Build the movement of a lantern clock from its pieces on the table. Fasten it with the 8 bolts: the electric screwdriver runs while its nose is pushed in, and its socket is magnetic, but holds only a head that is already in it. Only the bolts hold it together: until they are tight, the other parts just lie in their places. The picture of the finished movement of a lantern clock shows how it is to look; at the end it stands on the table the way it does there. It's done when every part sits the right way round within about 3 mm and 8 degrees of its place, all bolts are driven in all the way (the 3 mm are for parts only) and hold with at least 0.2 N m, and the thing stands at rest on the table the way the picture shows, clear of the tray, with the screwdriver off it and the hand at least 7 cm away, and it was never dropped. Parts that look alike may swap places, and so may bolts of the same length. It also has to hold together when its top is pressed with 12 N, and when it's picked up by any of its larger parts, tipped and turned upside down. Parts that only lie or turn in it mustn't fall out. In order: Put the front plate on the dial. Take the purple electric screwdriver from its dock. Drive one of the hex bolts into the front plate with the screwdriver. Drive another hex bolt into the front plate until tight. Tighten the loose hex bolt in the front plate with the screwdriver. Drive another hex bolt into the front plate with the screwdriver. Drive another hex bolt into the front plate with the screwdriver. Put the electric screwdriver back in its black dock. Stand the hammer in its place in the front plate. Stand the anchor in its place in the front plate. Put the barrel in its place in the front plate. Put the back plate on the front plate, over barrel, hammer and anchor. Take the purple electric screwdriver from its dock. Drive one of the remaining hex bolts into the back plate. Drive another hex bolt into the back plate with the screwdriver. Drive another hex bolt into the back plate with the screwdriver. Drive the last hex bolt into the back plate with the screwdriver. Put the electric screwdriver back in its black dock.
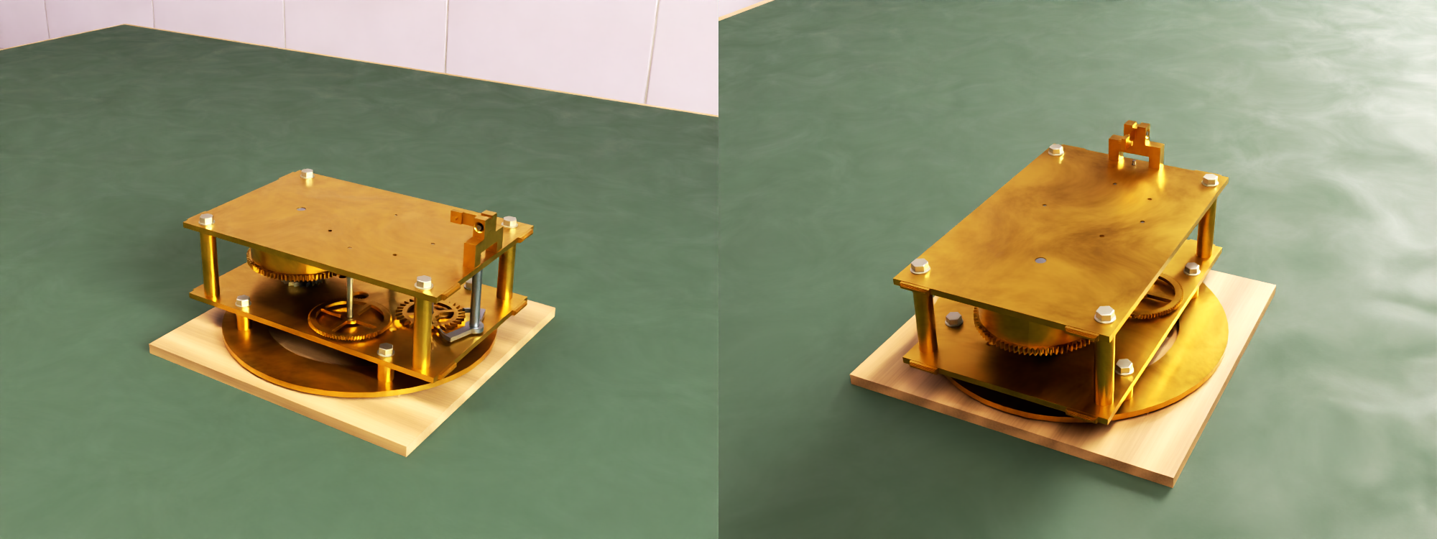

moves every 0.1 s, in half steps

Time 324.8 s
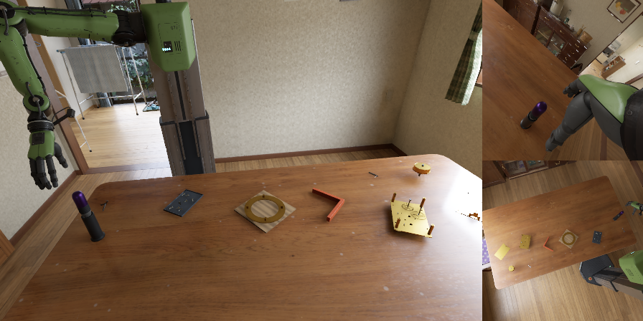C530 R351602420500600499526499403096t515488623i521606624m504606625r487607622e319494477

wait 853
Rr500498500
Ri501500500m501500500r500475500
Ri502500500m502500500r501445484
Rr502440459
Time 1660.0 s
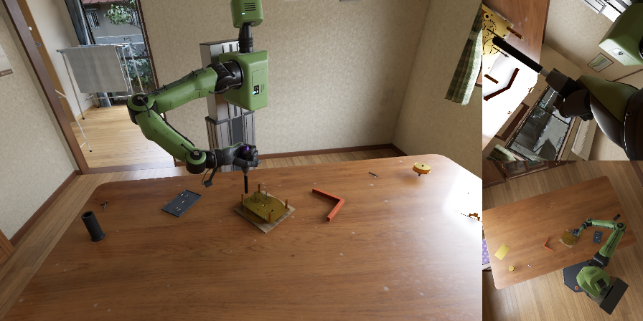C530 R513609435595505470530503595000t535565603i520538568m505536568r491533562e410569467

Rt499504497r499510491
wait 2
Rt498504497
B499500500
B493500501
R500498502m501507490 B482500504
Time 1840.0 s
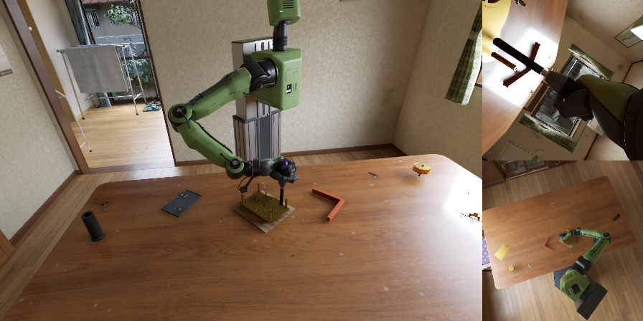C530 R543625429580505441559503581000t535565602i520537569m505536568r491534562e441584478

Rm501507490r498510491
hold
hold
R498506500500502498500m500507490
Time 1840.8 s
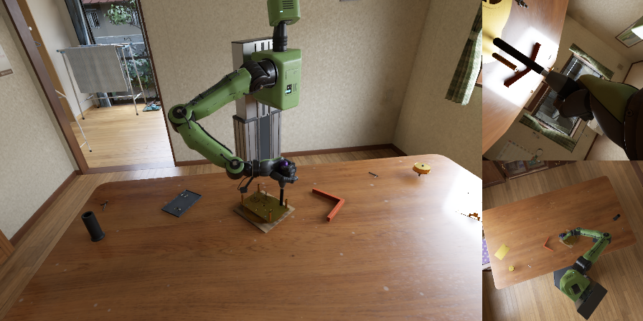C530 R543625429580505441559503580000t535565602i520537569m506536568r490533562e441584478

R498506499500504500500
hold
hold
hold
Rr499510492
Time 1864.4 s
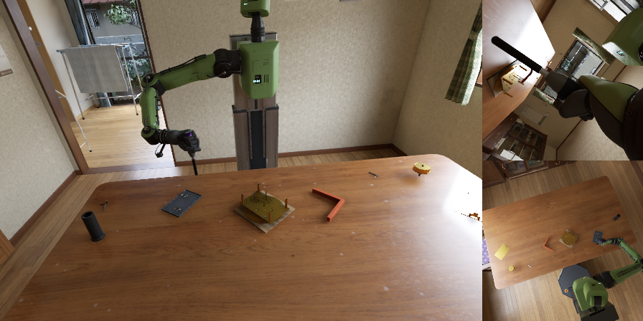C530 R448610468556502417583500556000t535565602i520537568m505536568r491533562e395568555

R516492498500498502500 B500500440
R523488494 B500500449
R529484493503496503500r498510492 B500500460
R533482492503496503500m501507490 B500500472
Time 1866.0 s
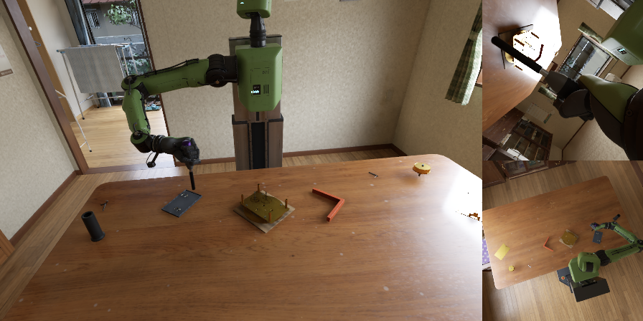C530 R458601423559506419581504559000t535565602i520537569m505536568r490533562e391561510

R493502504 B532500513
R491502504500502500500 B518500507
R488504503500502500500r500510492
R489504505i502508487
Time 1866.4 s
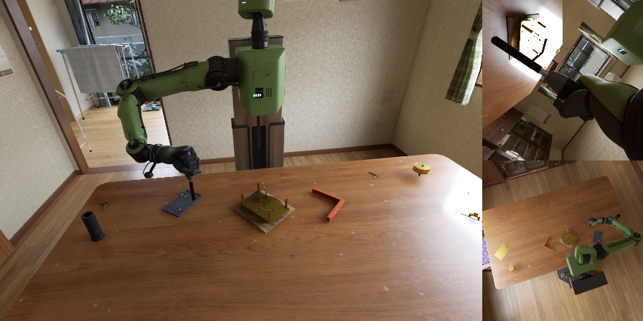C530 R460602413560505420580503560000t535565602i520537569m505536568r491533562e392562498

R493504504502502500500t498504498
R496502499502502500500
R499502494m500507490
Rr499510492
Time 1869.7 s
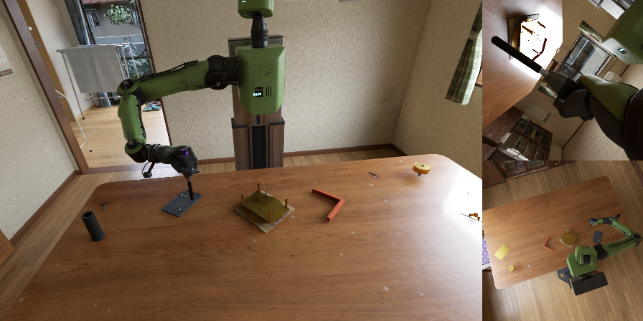C530 R458601413559505419581503559000t535565602i520537569m505536568r491533562e392562499

R502476501
R502486501m500507490
hold
hold
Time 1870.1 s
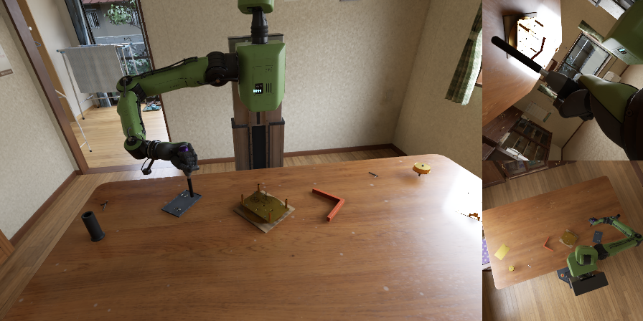C530 R458599413559505419581503559000t535565602i520537569m505536568r491533562e392559499

Ri501508487
hold
hold
hold
Rr498510492
hold
hold
hold
hold
Rr499510492
hold
Rm501507490
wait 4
Rr500510492
Rm500507491
hold
hold
Rm499507490
Rr499510492
hold
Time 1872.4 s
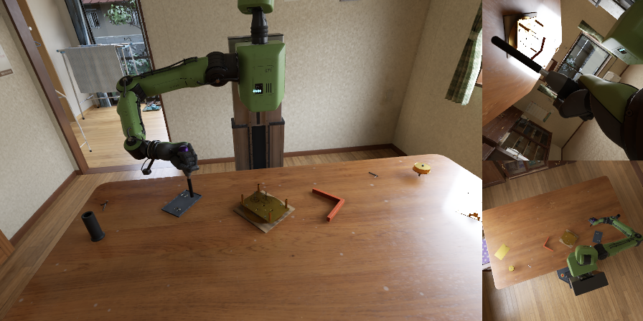C530 R458599413559505419581503559000t535565602i520537569m505536568r491533562e392559499

R498498499
R492498494
R479500489500504502500
R463502483500506502500
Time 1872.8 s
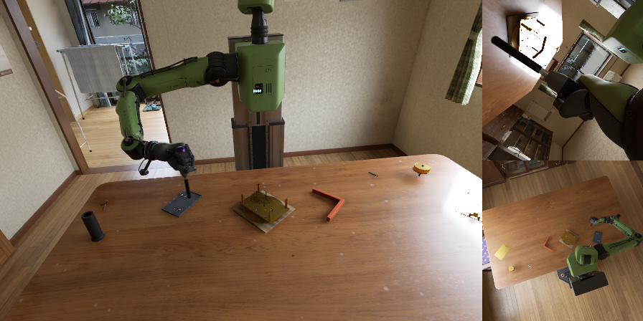C530 R455599412558505419581503558000t535565602i520537569m505536568r491533562e392559499

R445502477502508501500
R429502473502510501500
R416502472500514502500r498510492
R410502471500516502500
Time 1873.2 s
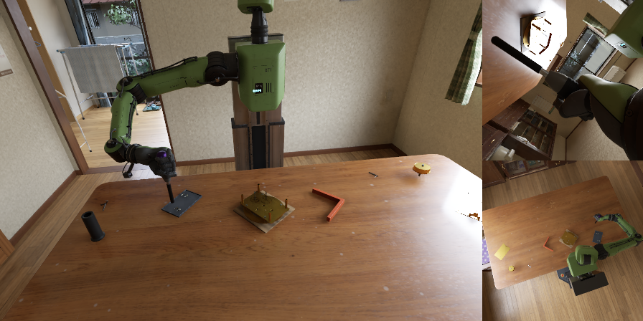C530 R439600406551506414586503551000t535565602i520537569m505536568r490533562e392559499

R409502474500516502500
R407502476500518502500
R405502477500520502500m500507491
R404500481500522502500r499510492
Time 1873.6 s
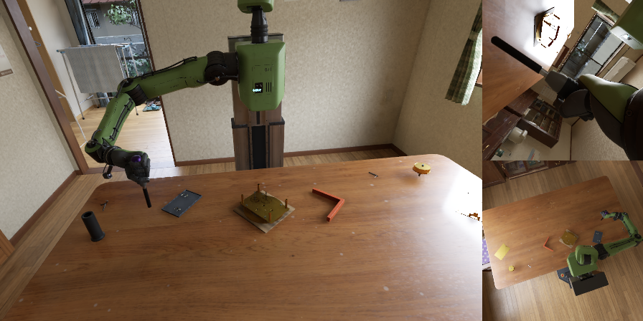C530 R418600401540506408592504540000t535565602i520537569m505536568r490533562e393561499

R405498483500522502500
R405496485500522502500
R405494485500524502500m501507490
R406494487500526500500
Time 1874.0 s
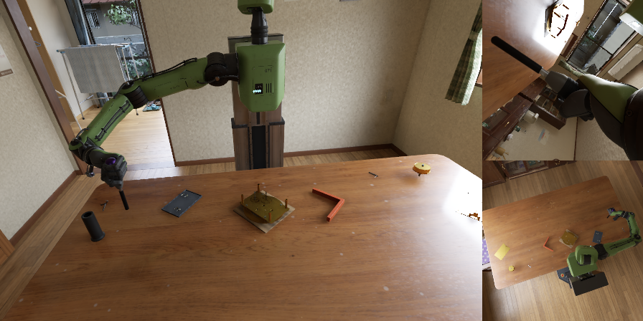C530 R398599399524506403597505524000t535565602i520537569m506536568r490533562e393563499

R406492489500530500500
R407492491500530500500
R407492493500532502500r500510492
R408490495500532500500
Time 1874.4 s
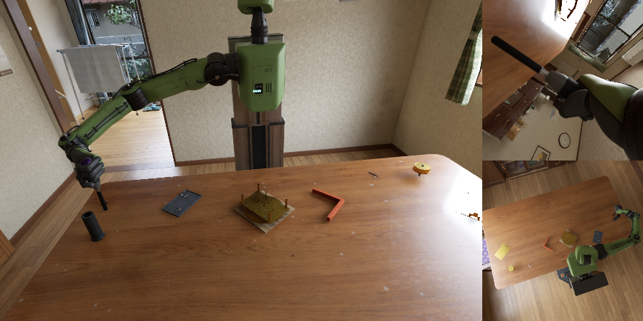C530 R377598397503506400600505503000t535565602i520537569m506536568r491533562e393565498

R411490498500532500500
R418492501500530498500m500507491
R429492504498526499500
R443494504498522499500t498503498r499510492
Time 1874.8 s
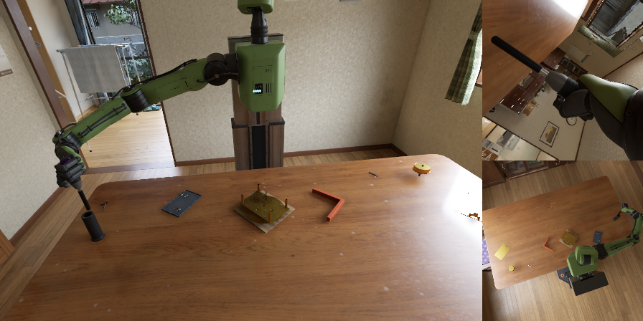C530 R360596398483505401599504484000t535565602i520537569m506536568r491533562e394567497

R459494502500516500500m499507490
R473496501500512500500
R486496502
hold
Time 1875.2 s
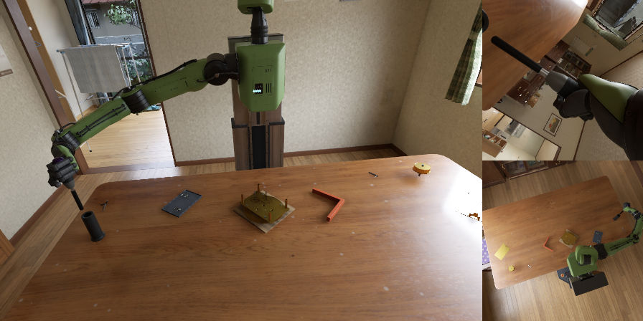C530 R355596399477504403597503477000t535565602i520537569m505536568r491533562e394568496

R500500500502502500500
hold
hold
Rr498510492
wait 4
Rr499510492
Rm500507491
hold
Rt499503499
hold
hold
Rt499503498r500510492
Ri502508487
Rm501507490
hold
hold
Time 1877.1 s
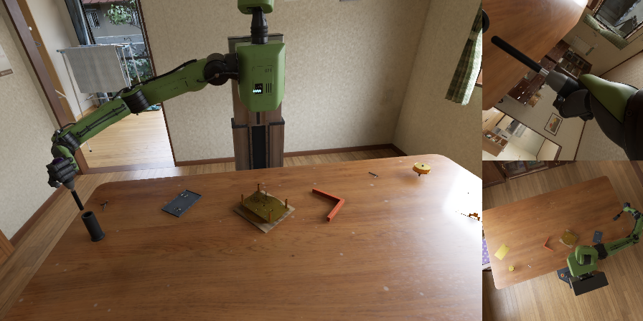C530 R354596398476504403597503476000t535565601i520537569m505536568r491533562e394568496

Rr499510492
Ri501508487
hold
Rm499507491
Rt499503497
hold
Rr498510492
hold
hold
Rt499503499
hold
Rr499510492
hold
hold
Ri501508487
hold
Rm500507490
hold
hold
Rt498503498
Rr500510492
hold
hold
hold
hold
Rr499510492
hold
Rt499503499
hold
hold
hold
hold
hold
hold
Rr498510492
hold
Rt498504497m501507491
hold
Rr499510492
hold
hold
Rm500507490
hold
Rt499503498
hold
Rm499507491
hold
hold
Rr500510492
hold
hold
Rr499510492
hold
hold
Rm500507490
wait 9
Rm501507491
hold
hold
hold
Rr498510492
Rm500507490
hold
R502498501
R502502501500500498500m499507490r499510492
R503510505
R504518507
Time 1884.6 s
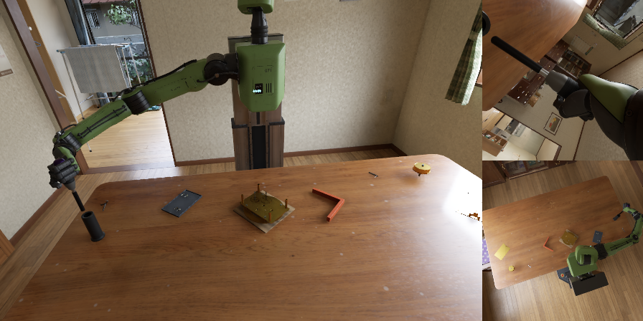C530 R355598399476504403597502476000t535565602i520537568m505536568r490533562e394569496

R504522509
R504522507500502500500
R501522506500504500500
R500520502
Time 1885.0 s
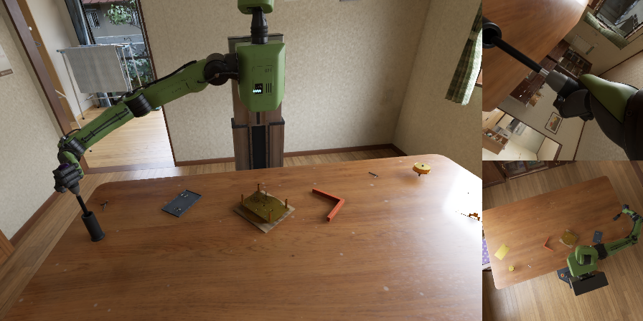C530 R355603400475503403597502475000t535565602i520537568m505536568r490533562e395572497

R500518502502504500500
R500516500502504500500m500507491
R500514500500504500500
R500508500r500510492
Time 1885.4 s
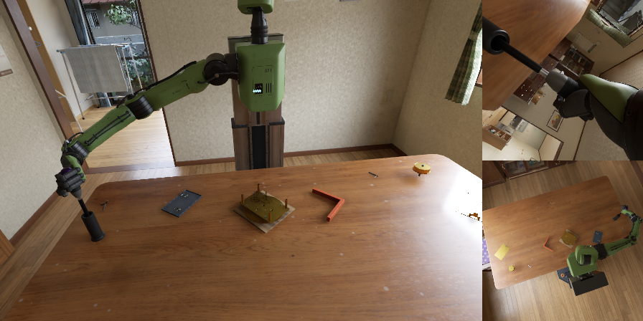C530 R355606400472503404596502472000t535565602i520537569m505536568r490533562e396574497

R499504502502502500500t499503499
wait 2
R502498500
hold
Rr499510492
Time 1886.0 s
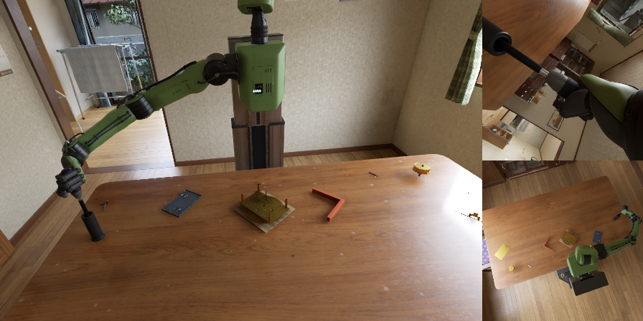C530 R355607401471504404596502471000t535565602i520537569m505536568r491533562e396575497

Rt499504497
hold
Rm501507490
R500504500
R500518500
R500534500e500538500
R500548500e500550500
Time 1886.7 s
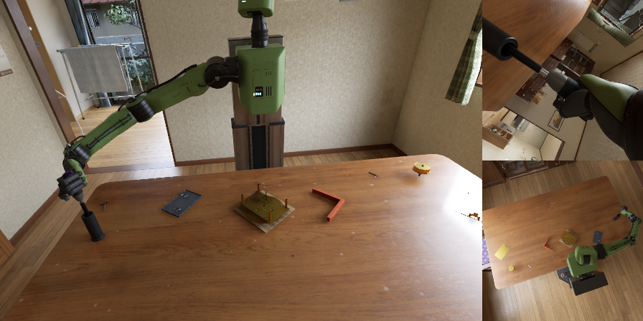C530 R355611401471504404596502471000t535565602i520537568m506536568r491533562e396579497

R500554500e500558500
R500552500m500507491e500556500
R500546500r498510492e500550498
R500532500e498538499
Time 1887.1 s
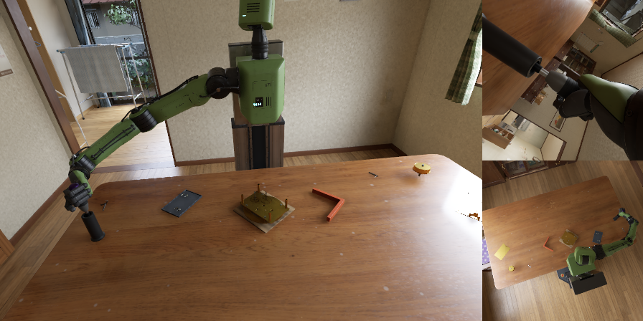C530 R355622401471503404596502471000t535565602i520537569m506536568r491533562e396590498

R500514500m499507490
hold
hold
hold
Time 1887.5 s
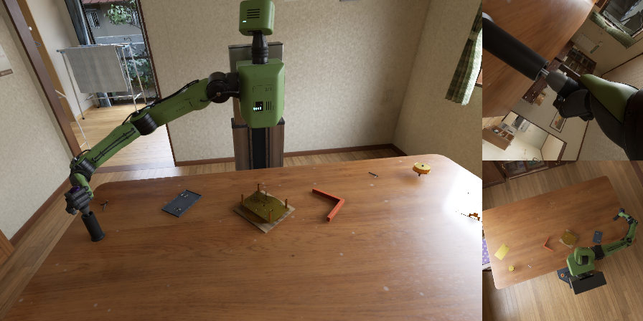C530 R354624401471504404596502471000t535565602i520537569m505536568r490533562e396592497

R502500500r499510492
Rt498504498
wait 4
Rr500510492
hold
Rm500507491
hold
Rt499504497
hold
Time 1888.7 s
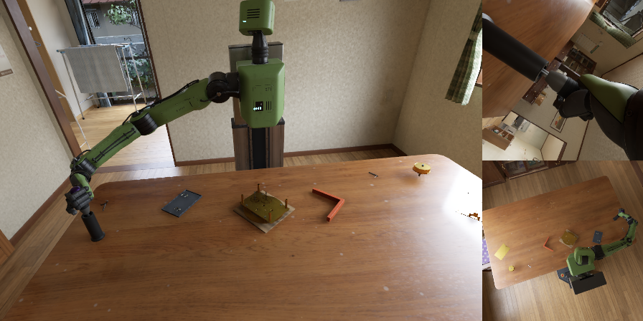C530 R355624401471504404596502471000t535566602i520537568m506536568r491533562e396592498

hold
hold
Rr499510492
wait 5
Ri502508487m501507490
Rr498510492
hold
Rt498503498
hold
Rm500507491
Ri501508487
hold
Rm499507490r499510492
hold
hold
R500502500
R500508500
R500514500
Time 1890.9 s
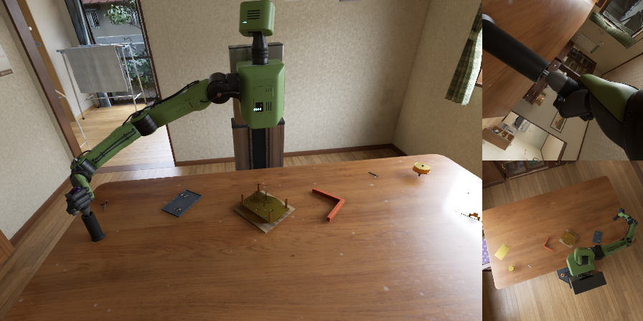C530 R354625401471504404596502471000t535565602i520537568m505536568r490533562e396593498

R502516500
R502516500
R500508500r500510492
R502506500
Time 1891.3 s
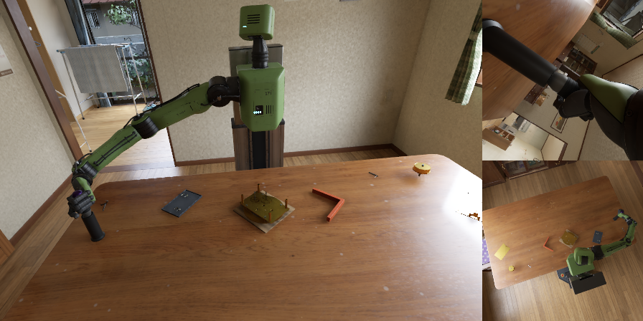C530 R354629401471504404596502471000t535565602i520537568m505536568r490533562e396596498

R502502500t499503498
Rm500507491
R502498500
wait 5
Rr499510491
Rm501507491
hold
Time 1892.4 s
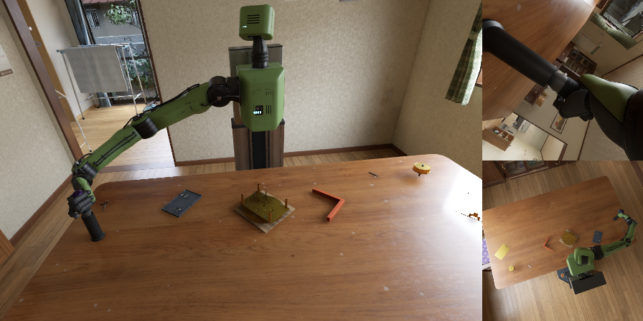C530 R354629401472504404596503472000t535565602i520537568m506536568r491533562e396596498

Rt499500500i500503496m500501498r499504497
Rt499493507i500499510m500500503r499503499
Rt498473520i501506537m499505525r499499510
Rt489447524i502535555m499534550r498517544
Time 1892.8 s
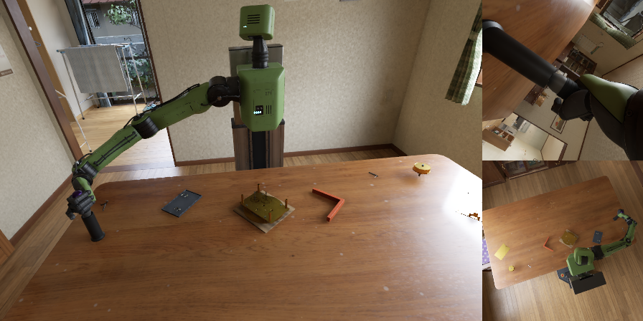C530 R355628401472504404596503472000t534550615i517537592m505537583r490532569e396596498

Rt483437515i504566545m499556551r496547557
Rt487457505i502561519m499562531r497571546
Rt489472496i498534500m499536508r499559517
Rt494486496i498510498m499517500
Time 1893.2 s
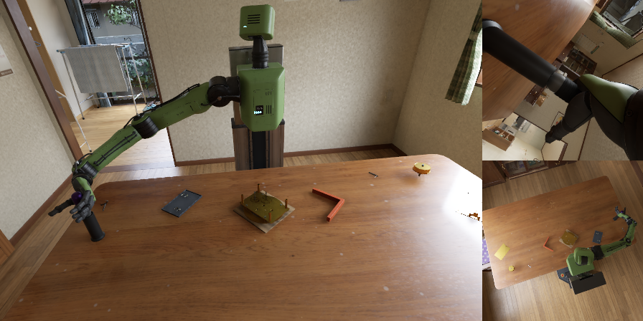C530 R355628401471504404596502472090t518495625i523601625m504598626r487600623e396596498

R500500500500500502500i498503499m500509499r501511498
Ri499503499r500505499
hold
Ri500504499
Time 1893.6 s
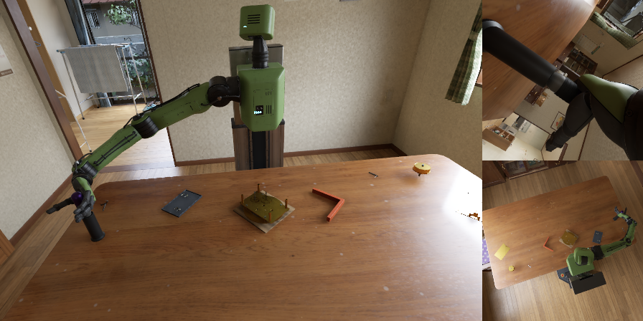C530 R355628401471504404596503472096t515488623i521601626m504606625r488607622e396596498

R500500500
hold
hold
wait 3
R500500502498500499500
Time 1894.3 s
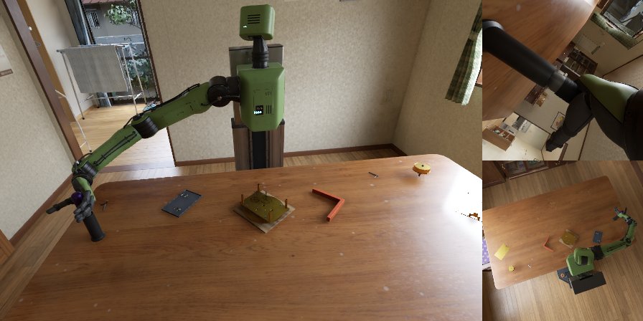C530 R355628401471504404596503471096t515488623i521604625m504606625r488607622e396596498

R499500504
R501500510496496499500
R501498518495494497500
R502498524495492497500
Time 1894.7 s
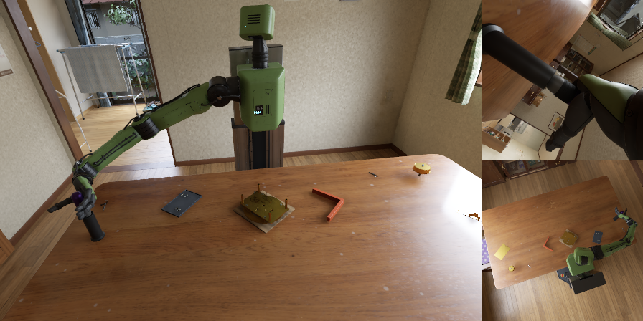C530 R355628403474502403597500474096t515488623i521604625m504606625r488607622e397597497

R505496526495490497500
R508496531496488499500
R509498535498486499500
R509500543500484500500
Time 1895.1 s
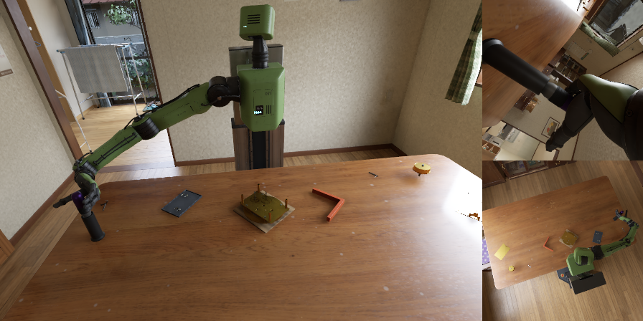C530 R356628410483499401599499483096t515488623i521604625m504606625r488607622e397597498

R509500551500482500500
R507500558500482500500
R504498563500484500500
R502498564500486500500
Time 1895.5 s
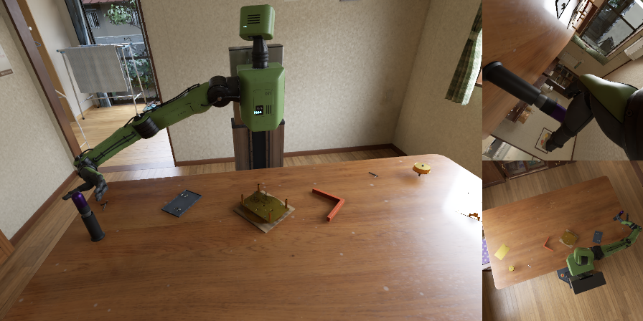C530 R358628422495500400600499495096t515488623i521604625m504606625r488607622e396597499

R499498560500488500500
R500500548500492500500
R500500531
R500500515
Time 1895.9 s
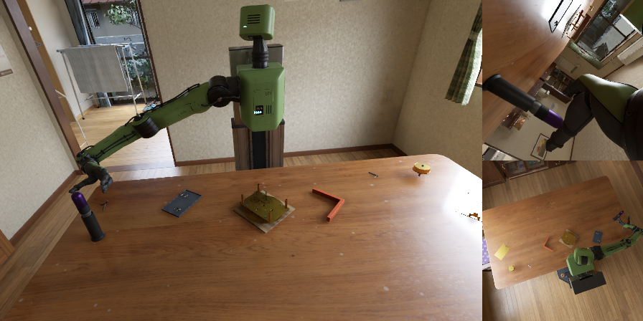C530 R358628431500500400600499500096t515488623i521604625m504606625r488607622e396597500

hold
hold
hold
hold
hold
hold
hold
hold
hold
R500500502
hold
hold
hold
hold
hold
hold
R502498500
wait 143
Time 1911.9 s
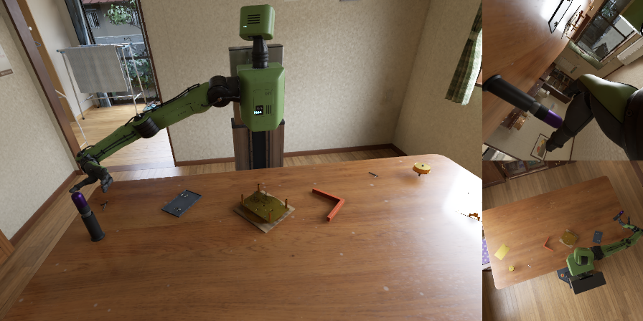C530 R358628431500500400600499500096t515488623i521604625m504606625r488607622e396597500

R500492500
R500478500
R502462501e500462500
R502448501e500450500
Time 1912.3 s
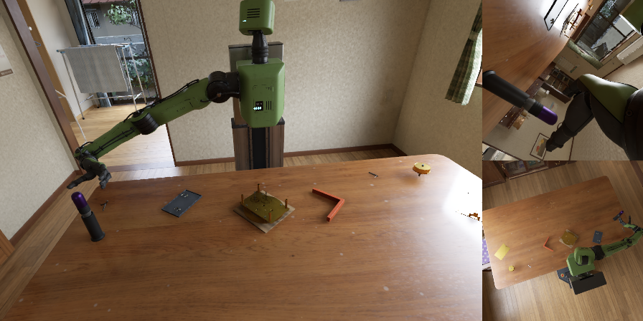C530 R357622432500500400600499500096t515488623i521604625m504606625r488607622e396592500

R502440501e500440500
R502438500e500436500
R502438500e500434502
R504444501e503438503
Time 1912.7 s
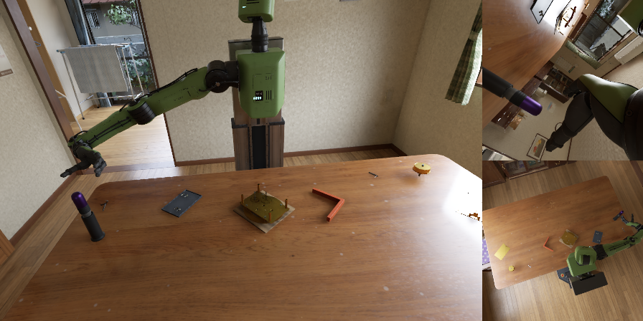C530 R357609431501500400600499501096t515488623i521604625m504606625r488607622e396581499

R504456501e503446503
R504470501e503460505
hold
hold
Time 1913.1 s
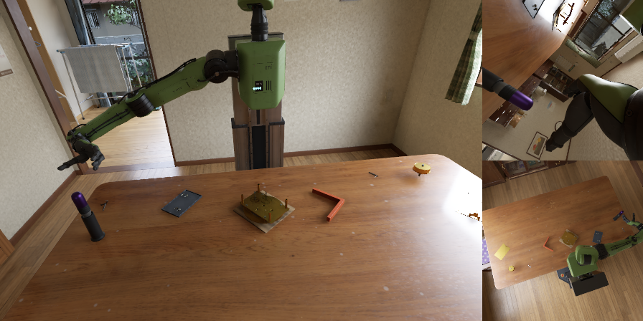C530 R358604432500500400600499500096t515488623i521604625m504606625r488607622e396573500

hold
hold
hold
hold
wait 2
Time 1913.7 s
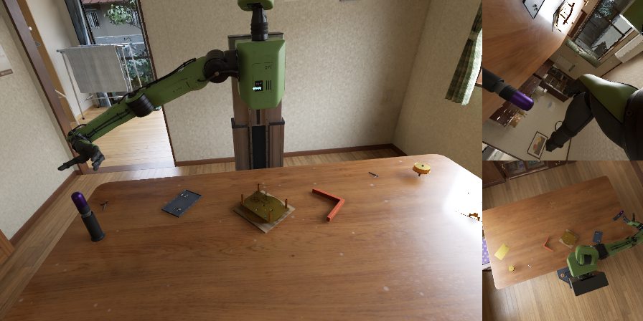C530 R358604432500500400600499500096t515488623i521604625m504606625r488607622e396573500

hold
R500496500
R500484500
R500466500e500470500
R502452501e500454500
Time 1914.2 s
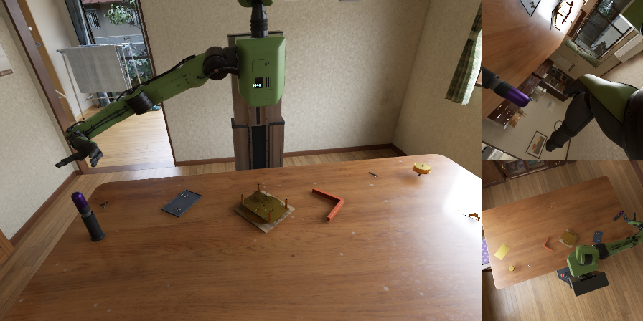C530 R357600431500500400600499500096t515488623i521604625m504606625r488607622e396570500

R502444501e500444500
R502438501e500438500
R502436500500500500500e500434502
R502440500e500436502
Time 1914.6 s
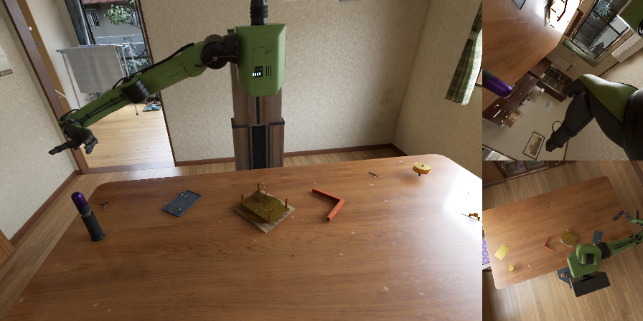C530 R357587431501500400600499501096t515488623i521604625m504606625r488607622e396558499

R504450501e503442503
R504466501e503454505
R504482501
hold
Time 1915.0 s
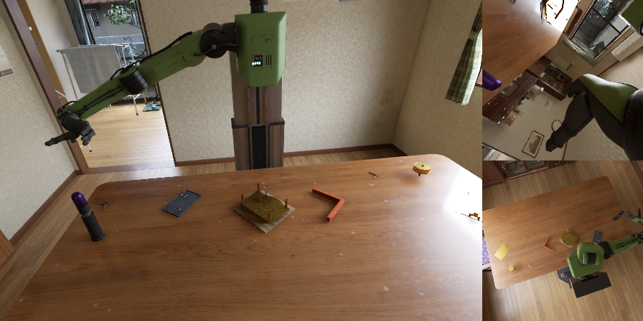C530 R358581432500500400600499500096t515488623i521604625m504606625r488607622e396550500

hold
hold
hold
hold
hold
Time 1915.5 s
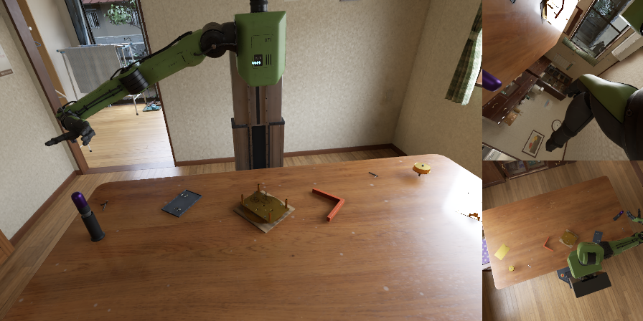C530 R358581432500500400600499500096t515488623i521604625m504606625r488607622e396550500

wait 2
R500500500
Ri499501499m500493501r500498500
Ri497501499m500467495r500480501
Ri495502499m501444473r501448487
Rm502448456r502437457
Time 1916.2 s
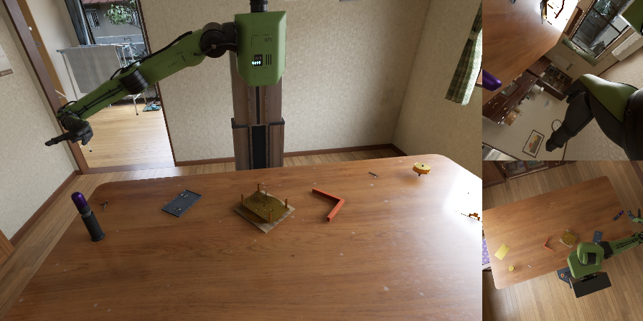C530 R358581432500500400600499500084t515488623i518602625m503573619r488584622e396550500

Rm503471459r502456447
Ri499501499r501484459
Rm500497492r501499483
Rm500499495r500500494
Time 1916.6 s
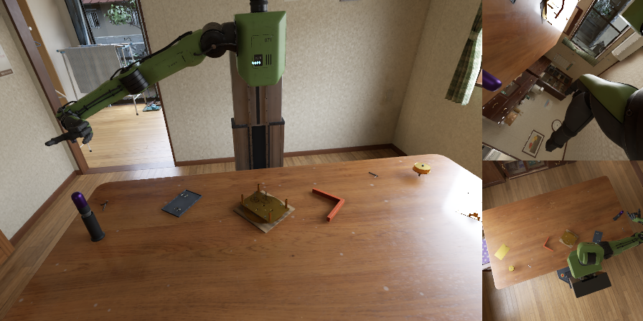C530 R358581432500500400600499500071t515488623i516605624m506544578r490540568e396550500

Rm500500496
hold
hold
hold
B497500500
